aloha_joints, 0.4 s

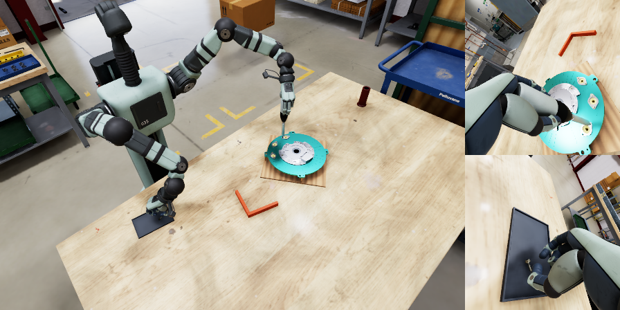R joints 116 -2 30 88 69 -49 111, 430 -200 26, 0 -1 -100, -71 -71 0, 4, tips 14 27 91, 15 51 92, 5 37 62, -9 34 55. L joints 152 31 -41 83 -52 -41 -43, 484 449 212, 1 -4 -100, -82 57 -3, 27, tips 13 -19 105, 19 -59 105, 5 -58 106, -9 -37 47. Torso joints 628. Base. Camera 1124 -329 983, -56 41 -72, 65 75 -7
[2.654, 0.535, -0.709, 1.441, -0.908, -0.709, -0.756, 0.33, 0.013, -0.019, 0.105, 0.019, -0.059, 0.105, 0.005, -0.058, 0.106, -0.009, -0.037, 0.047, 2.033, -0.028, 0.526, 1.539, 1.210, -0.855, 1.929, 0.05, 0.014, 0.027, 0.091, 0.015, 0.051, 0.092, 0.005, 0.037, 0.062, -0.009, 0.034, 0.055, 0.628, 0.000, 0.000, 0.000]

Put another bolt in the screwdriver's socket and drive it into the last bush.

[2.656, 0.534, -0.710, 1.442, -0.908, -0.710, -0.755, 0.15, 0.014, -0.048, 0.094, 0.018, -0.045, 0.101, 0.004, -0.043, 0.100, -0.008, -0.036, 0.047, 2.033, -0.027, 0.526, 1.540, 1.210, -0.854, 1.930, 0.06, 0.015, 0.027, 0.091, 0.015, 0.052, 0.092, 0.005, 0.037, 0.062, -0.009, 0.034, 0.055, 0.628, 0.000, 0.000, 0.000]
